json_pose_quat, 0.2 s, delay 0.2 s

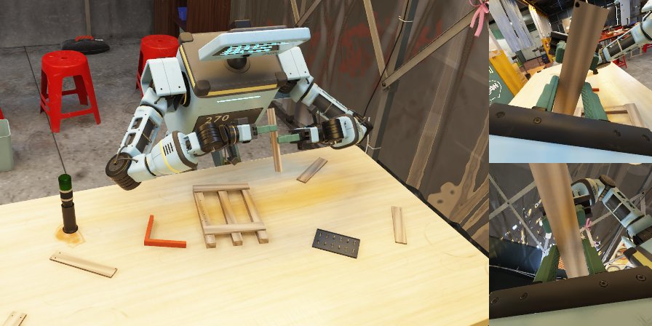R 432 -11 335, 0 100 0, -86 0 -50, 38. L 452 11 300, 0 -100 0, -87 0 -50, 38. Base. Camera 1722 -780 1150, -74 40 -54, 42 90 9
{"right": {"position": [0.432, -0.011, 0.335], "rotation": [0.613, -0.613, 0.352, 0.353], "gripper": 0.038}, "left": {"position": [0.452, 0.011, 0.300], "rotation": [0.353, 0.353, -0.613, 0.613], "gripper": 0.038}, "base": [0.000, 0.000, 0.000]}

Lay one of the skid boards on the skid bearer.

{"right": {"position": [0.431, -0.011, 0.335], "rotation": [0.612, -0.613, 0.352, 0.353], "gripper": 0.000}, "left": {"rotation": [0.353, 0.353, -0.612, 0.613], "gripper": 0.052}}
